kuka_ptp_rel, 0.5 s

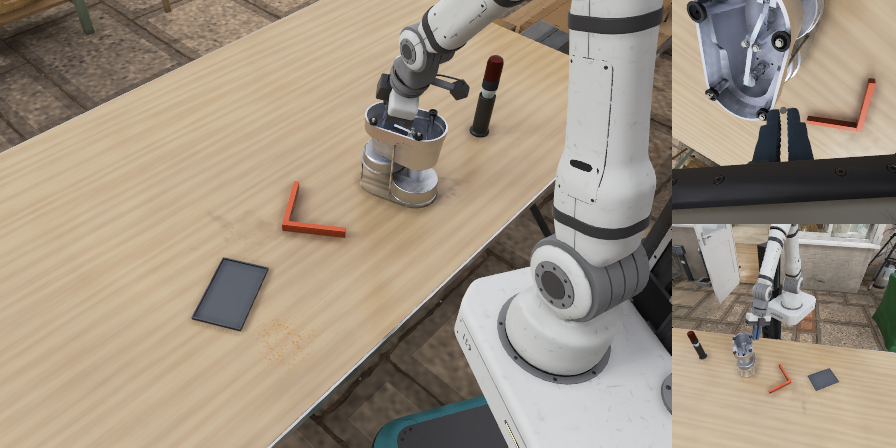R joints 77 13 128 -3 17 128, 165 -465 989, 7 -38 -92, 38 87 -33, 6. Torso joints 505. Base. Camera 508 372 1679, -19 -65 -74, -96 27 1

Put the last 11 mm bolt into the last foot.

PTP_REL {A1 4.69, A2 7.20, A3 -13.34, A4 -16.20, A5 21.27, A6 -11.84}
GRIP(7.1)
